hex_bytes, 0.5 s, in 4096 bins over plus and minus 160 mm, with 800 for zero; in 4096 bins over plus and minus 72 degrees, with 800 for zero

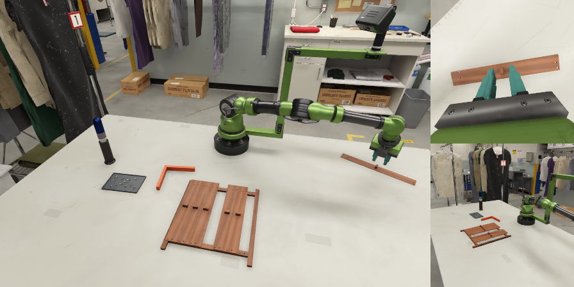R 671 637 808, 28 91 30, 75 -1 -67, 30. Camera 691, -1 56 83, 100 2 0

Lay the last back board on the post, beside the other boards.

77F7E493A800800800AF8
